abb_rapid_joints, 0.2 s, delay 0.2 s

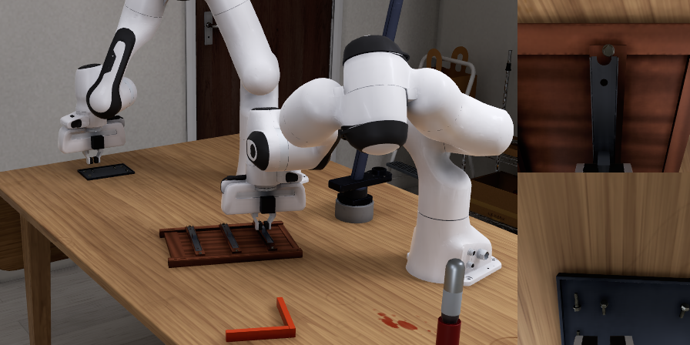R joints -34 25 -7 136 9 19 -137, 430 -697 44, 0 0 -100, -100 3 0, 8. L joints 150 -64 -108 143 -88 61 -183, 305 20 49, 2 2 -100, -93 37 -1, 7. Camera 1359 1529 774, -54 -78 -31, -83 56 2
T_ROB_R: MoveAbsJ [-33.9,24.9,-7.2,136.0,9.4,19.3,-137.4], vmax, fine, tool0;
T_ROB_R: g_MoveTo 8.4;
T_ROB_L: MoveAbsJ [150.1,-64.1,-107.6,143.3,-87.8,60.5,-182.8], vmax, fine, tool0;
T_ROB_L: g_MoveTo 6.8;

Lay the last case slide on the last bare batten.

T_ROB_R: g_MoveTo 9.2;
T_ROB_L: MoveAbsJ [150.5,-64.3,-108.3,143.1,-88.4,60.2,-182.5], vmax, fine, tool0;
T_ROB_L: g_MoveTo 0.0;
